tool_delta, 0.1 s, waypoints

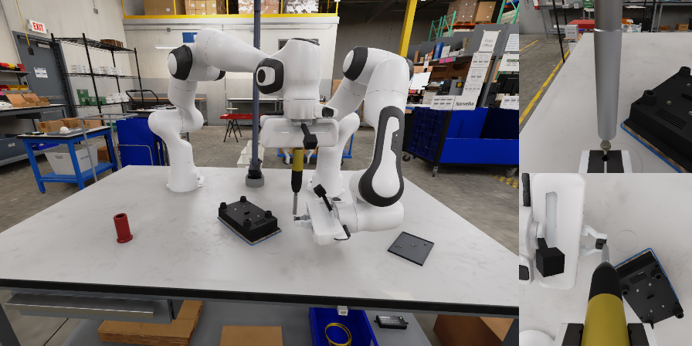R 104 181 618, 0 100 0, -99 0 -11, 30. L 117 372 614, -99 12 6, 6 0 100, 2. Camera 487, 0 34 94, 100 -1 0

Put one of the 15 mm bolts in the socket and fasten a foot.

R500500504500500500471 L500500500500500500499
